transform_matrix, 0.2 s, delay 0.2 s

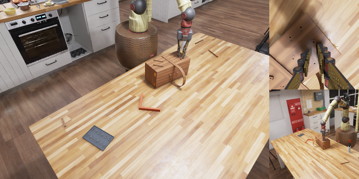R 508 -39 933, 0 0 -100, 77 64 0, 18. Base. Camera 1090 -1007 1587, -55 49 -67, 68 73 -2
matrix: -0.638 0.770 -0.004 0.508 0.770 0.638 -0.001 -0.039 0.002 -0.004 -1.000 0.933; gripper: 0.018
base: 0.000 0.000 0.000

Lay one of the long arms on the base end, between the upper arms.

matrix: -0.652 0.758 -0.005 0.510 0.759 0.652 -0.002 -0.019 0.001 -0.005 -1.000 0.958
base: 0.000 0.000 0.001
